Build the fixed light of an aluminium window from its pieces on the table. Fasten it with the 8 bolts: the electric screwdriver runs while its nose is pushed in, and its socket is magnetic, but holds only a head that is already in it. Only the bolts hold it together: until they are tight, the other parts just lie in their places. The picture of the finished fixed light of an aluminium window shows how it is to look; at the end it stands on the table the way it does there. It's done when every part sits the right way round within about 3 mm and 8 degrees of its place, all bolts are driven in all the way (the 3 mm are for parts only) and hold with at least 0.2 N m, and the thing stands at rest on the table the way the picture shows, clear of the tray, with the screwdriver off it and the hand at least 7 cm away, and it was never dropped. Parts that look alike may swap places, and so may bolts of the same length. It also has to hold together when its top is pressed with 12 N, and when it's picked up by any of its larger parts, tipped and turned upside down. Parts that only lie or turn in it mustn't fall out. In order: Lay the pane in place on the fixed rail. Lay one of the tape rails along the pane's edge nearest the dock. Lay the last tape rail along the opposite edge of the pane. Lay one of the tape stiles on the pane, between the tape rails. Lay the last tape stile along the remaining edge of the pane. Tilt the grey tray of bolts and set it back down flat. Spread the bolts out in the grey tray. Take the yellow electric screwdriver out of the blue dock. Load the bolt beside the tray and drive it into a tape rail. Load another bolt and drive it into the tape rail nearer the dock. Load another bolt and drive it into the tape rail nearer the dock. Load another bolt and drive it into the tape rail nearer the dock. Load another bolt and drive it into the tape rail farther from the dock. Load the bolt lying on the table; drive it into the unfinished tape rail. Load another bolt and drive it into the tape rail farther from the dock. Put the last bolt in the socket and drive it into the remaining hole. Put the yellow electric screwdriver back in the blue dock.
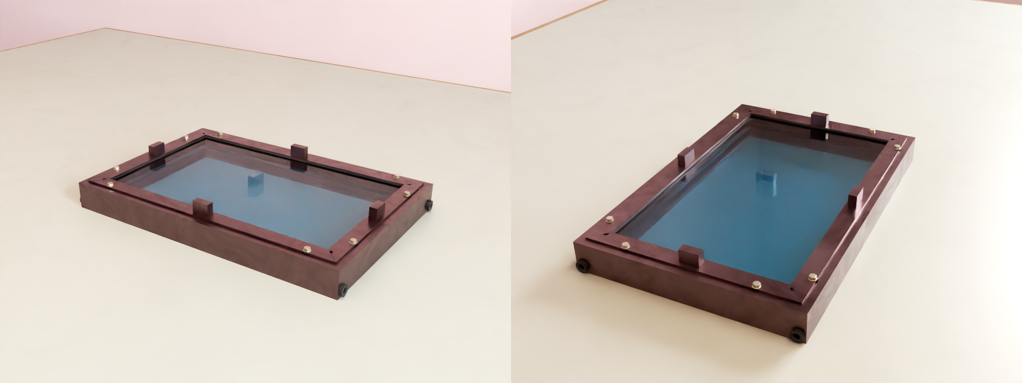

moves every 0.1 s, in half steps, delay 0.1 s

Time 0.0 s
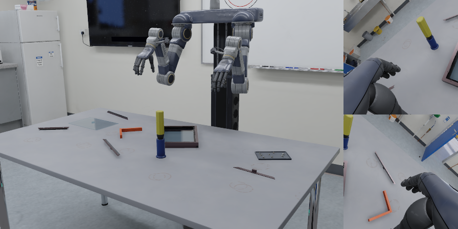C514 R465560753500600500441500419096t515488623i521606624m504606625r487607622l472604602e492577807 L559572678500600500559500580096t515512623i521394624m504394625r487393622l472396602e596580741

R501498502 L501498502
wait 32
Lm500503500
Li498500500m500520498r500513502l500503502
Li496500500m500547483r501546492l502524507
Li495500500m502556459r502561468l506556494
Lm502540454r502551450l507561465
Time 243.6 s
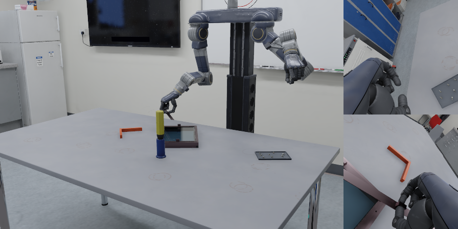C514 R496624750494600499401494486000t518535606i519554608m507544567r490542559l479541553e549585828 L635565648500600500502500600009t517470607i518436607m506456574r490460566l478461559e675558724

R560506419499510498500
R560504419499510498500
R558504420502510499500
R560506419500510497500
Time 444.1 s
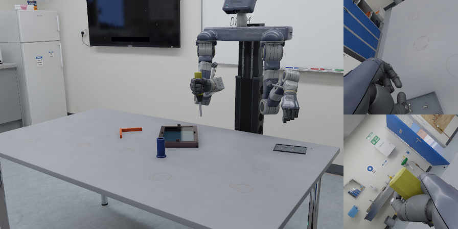C514 R539563652508493401401492493000t535562604i519536571m505534572r491530569l478529569e548603773 L631616660489599503525500597002t517465606i518441608m506457574r490460566l479461559e639611746

R588500515495478494500t499512493 L420524529514506551500
R572498510498482494500r498512477 L413510521515504558500
R552498509499488496500 L411498515516500560500
R531498508499492498500 L410492511518500561500
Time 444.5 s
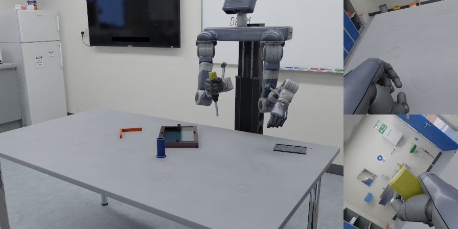C514 R555563654520489403402496480000t535562604i519536571m505534572r491529569l478529569e549604775 L614621665457589512528500596002t517465606i518441608m506457574r490460566l479461559e639611752

Ri501509480r499512477 L410492508519500563500
L410492508519500563500
L409492506516500562500
R500496503 L406494506516500562500
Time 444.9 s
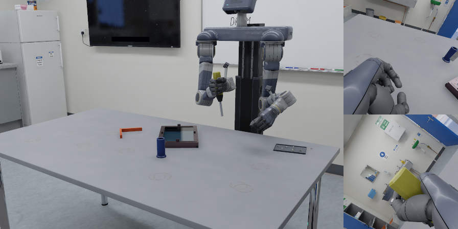C514 R560563655524488404403497477000t535562605i520536571m505534572r491529569l478529569e549605775 L593618667422558523529500596002t517465606i518441608m506457574r490460566l479461559e640611755

L403496506516498562500
L407496508516498560500
L414498507517500554500
L429498505513500544500
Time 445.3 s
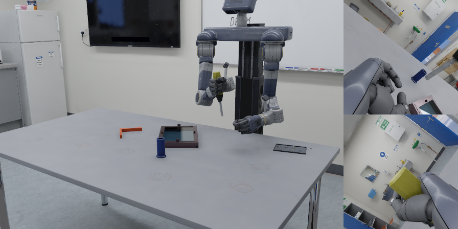C514 R560563655524488404403497477000t535562604i520536571m505534572r491529569l478529569e549605775 L572615669405514528528500596002t517465606i518441608m506457574r490460566l479461559e642610756

L447498505509498532500
Rt498513492 L468496506504498520500
L487498506
hold
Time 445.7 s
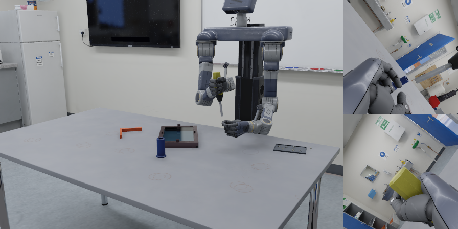C514 R559563655524488404403497477000t535562605i520536571m505534572r491529569l478529569e549605775 L560614669405487528528500596002t517465606i518441608m506457574r490460566l479461559e642611752

L500498503
Rt498513491
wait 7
Rt498512493
Rm500509481
Rr500512478
hold
hold
hold
hold
hold
hold
Rr499512478
hold
Rt498512492
hold
hold
hold
hold
hold
hold
Rt499512493
Rr498512478
hold
L500498503500504500500
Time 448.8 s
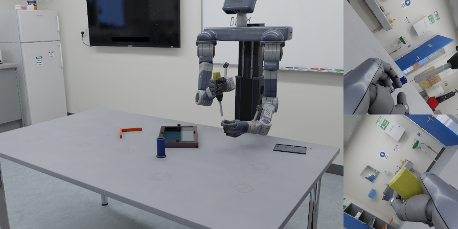C514 R559563655524488404403497477000t535562604i520536571m505534572r491529569l478529569e549605775 L560614669405487528528500596002t517465606i518441608m506457574r490460566l479461559e642611752

Rl500511476 L500498500500514500500
L499498496500528500500
Rt499512492 L498498494499542498500
L495498494499552498500
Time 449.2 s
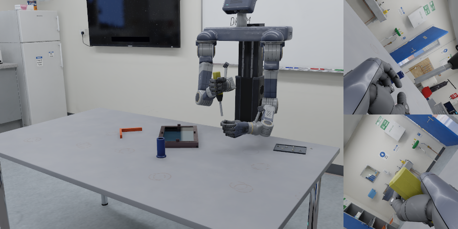C514 R559563655524488404403497477000t535562605i520536571m505534572r491529569l479529569e549605775 L559614669410487542542500591002t517465606i518441608m506457574r490460566l479461559e641611747

L496498493499554498500
Rr499512478 L498496494500548500500
L499496498500536500500
L500498503499524498500
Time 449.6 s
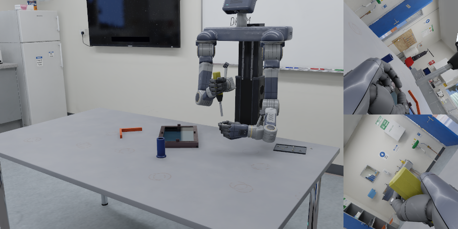C514 R559563655524488404403497477000t535562604i520535571m505534572r491529569l479529569e549605775 L560614668431487571572500569002t517465606i518441608m506457574r490460566l479461559e636609725

L500498503
hold
hold
Rl499511476
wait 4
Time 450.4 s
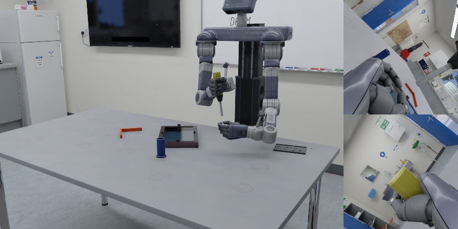C514 R560563655524488404403497477000t535562604i520536571m505534572r491529569l479529569e549605775 L560614668436488576577500564002t517465606i518441608m506457574r490460566l479461559e635607719

hold
Ri500509481l500511476
hold
Rr500512478
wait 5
Rr499512478
hold
hold
hold
Rt498512493
Ri501509481
hold
hold
hold
Rr498512478
hold
hold
hold
Rt499512492
hold
hold
hold
Rr499512478
L507498502496502498500
L524500501486502493500
L546500498474504485500
L570502499461506475500e530498495
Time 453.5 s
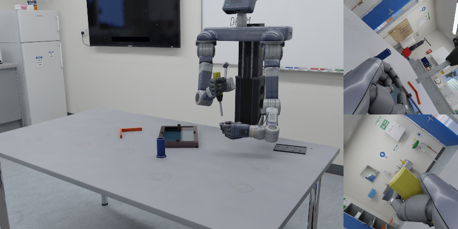C514 R559563655524488404403497477000t535562604i520536571m505534572r491529569l479529569e549605775 L563615668437496577577501563002t517465606i518441608m506457574r490460566l479461559e635607719

L587500497450508469500
L597500497445508465500
L600500497442510465500
L601502499441510464500
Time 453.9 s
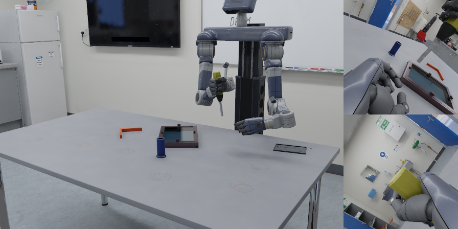C514 R560563655524488404403497476000t535562604i520536571m505534572r491529569l479529569e549604775 L583617667445539574581505558002t517465606i518441608m506457574r490460566l479461559e642607719

L601502501441510464500
Rl499511476 L599502503442510462500
L598504504442510462500
L598506504443512464500
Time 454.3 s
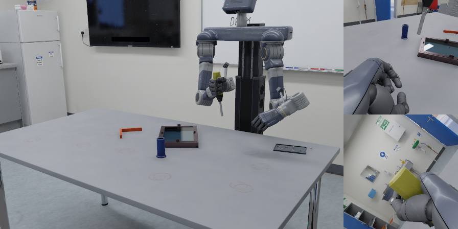C514 R560563655524488404403497476000t535562604i520536571m505534572r491529569l478529569e549604775 L606620665465579550586506550002t517465606i518441608m506457574r490460566l479461559e646608722

L599508503446510467500
Rm500510482 L602510500453508469500
L604514499464504476500
Rr500512478 L603522495479498484500
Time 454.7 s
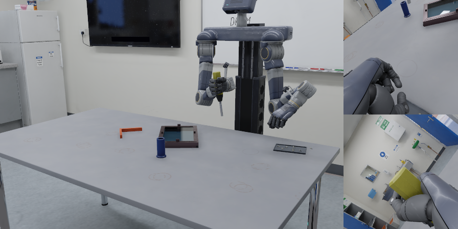C514 R560563655524488404403497476000t535562604i520536571m505535572r491529569l478529569e549604775 L629623664489598518590503544002t517465606i518441608m506457574r490460566l479461559e648609729

Rl500511476 L600528489492494491500
L598530486504490499500
L598532486512488505500
L598534483518486509500
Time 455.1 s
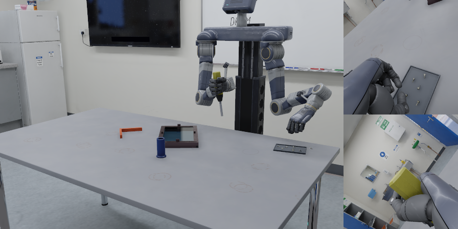C514 R560563655524488404403497477000t535562604i520536571m505535572r492529569l479529569e549604775 L651629661492599514587501549002t517465606i518441608m506457574r490460566l479461559e651609728

Rm500509481 L592536482521484509500e553476458
Rr499512478 L581538484519486510500
L562540490514490507500
L531538497507494502500
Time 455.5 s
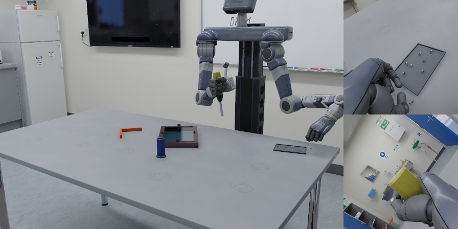C514 R560563655524488404403497476000t535562604i520536571m505535572r492529569l479529569e549605775 L670638657482594527582499558002t517465606i518441608m506457574r490460566l479461559e661604719

L510530502
L500514503
hold
hold
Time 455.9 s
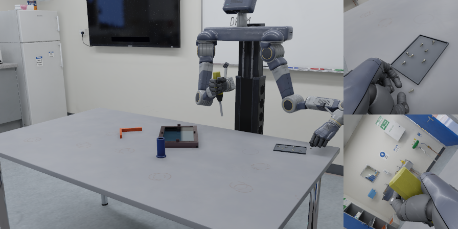C514 R559563655524488404403497477000t535562604i520536571m505535572r491529569l479529569e549605775 L672643657481594529581498559002t517465606i518441608m506457574r490460566l479461559e664602718

Rr498512478 L500498503
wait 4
Rt498511493
hold
hold
hold
Ri500509480r499512478
L498500504
L492508512500506500500
Rm500509480 L486518520500512500500
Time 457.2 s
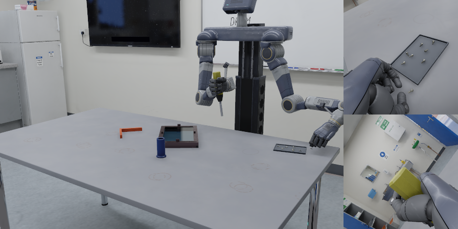C514 R560563655524488404403497477000t535562604i519535571m505535572r491529569l479529569e549605775 L672644658482594529582498558002t517465606i518441608m506457574r490460566l479461559e663603718

L487522516500510500500
L494520508
L498510504
hold
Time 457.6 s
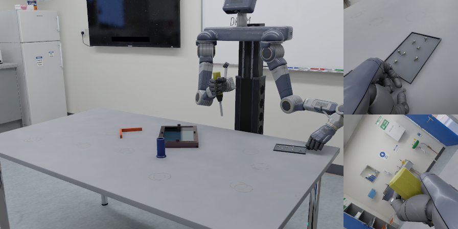C514 R559563655524488404403497477000t535562604i519535571m505535572r491529569l479529569e549605775 L670648660483594530584498554002t517465606i518441608m506457574r490460566l479461559e662604719

L500498503
hold
Rl499511476
hold
L500500503
L500502503
Ri501509481r500512478 L500504503
hold
Rl500511476
L500502503
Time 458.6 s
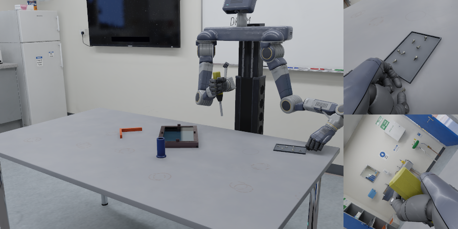C514 R559563655524488404403497477000t535562604i520536571m505535572r492529569l478529569e549604775 L670649660483594530584498554002t518465606i519441607m506457574r490460566l479461559e662604719

hold
hold
Rr499512478 Li499501501
Rt499511493 Lt500501501
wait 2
Lt500497500i500504500
Lt500496500i501505500
Lt500496500
Li501505500
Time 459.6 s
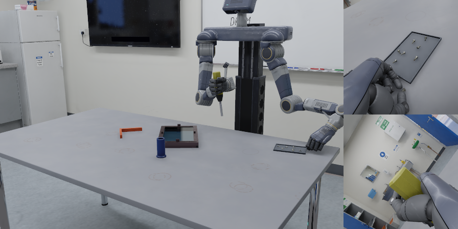C514 R560563655524488404403497477000t535562604i520536571m505535572r491529569l479529569e549605775 L670649660483594529584498554000t518463606i519445608m506457574r490460566l479461559e662604719

hold
Rr498512478 Lt500498500
Lt500502500i499500500
Lt500501499i500501499m500500499r500500499
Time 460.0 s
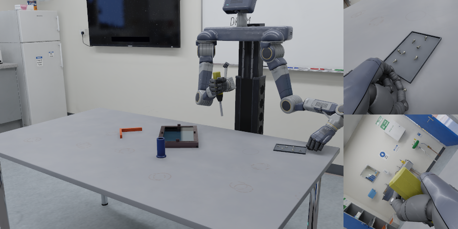C514 R560563655524488404403497477000t535562604i520535571m505535572r491529569l479529569e549605775 L670649660483594530584498554000t518461606i520448608m506457574r490460566l479461559e662604719

Lt500500499m500500498r500499498l500500499
Lm500500497l500500498e489500491
Lr500500498
Lt500498500i500502500
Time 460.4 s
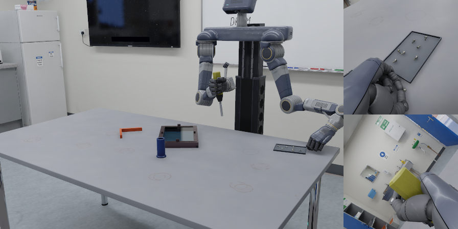C514 R560563655524488404403497477000t535562604i520535571m505535572r491529569l479529569e549604775 L670649660483594530584498554000t518462605i519448607m507456572r490459564l479461558e661604718

Lt500495498i501504498m500500497r500500497l500499498
Rr499512478 L500498503i501505498m500500497l501499498
L500490503m500500497r500500497l501499498
L500480503m500500497r500500497l500499498
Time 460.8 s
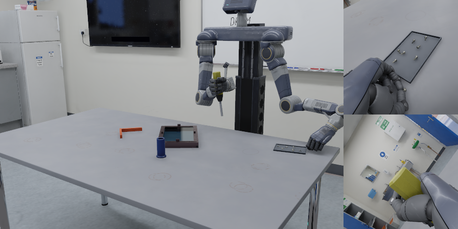C514 R560563655524488404403497477000t535562604i520535571m505535572r491529569l479529569e549605775 L670649660483594530584498554000t518462606i520449607m507456569r490459562l479460556e661604718

L500472503m500500497l500500498
L500472503m500500497r500499497l500500498
L500482503m500500497l500499498
Ll500499498
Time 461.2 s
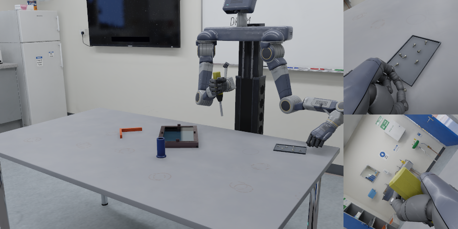C514 R560563655524488404403497477000t535562604i520535571m505535572r491529569l479529569e549605775 L670644660483594530584498554000t518462606i520449608m507456566r490459559l479460553e661604718

Lm500499498r499499498
hold
Lm500499499r499499499l500500499
Lr500499499
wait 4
L497498503
Rm501509479 L483490504495500497500
